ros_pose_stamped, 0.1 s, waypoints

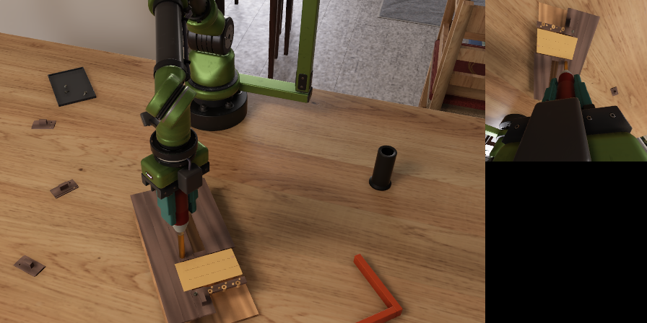R 485 116 176, 1 -2 -100, 87 -50 2, 31. Camera 1050 395 856, -70 -21 -68, -29 96 1
pose: {position: {x: 0.4854, y: 0.1156, z: 0.1763}, orientation: {x: 0.866, y: 0.499, z: -0.002, w: 0.012}}
gripper: {position: 0.0313}

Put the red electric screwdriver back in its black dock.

pose: {position: {x: 0.4793, y: 0.1241, z: 0.1773}, orientation: {x: 0.865, y: 0.498, z: 0.002, w: 0.053}}
gripper: {position: 0.0004}
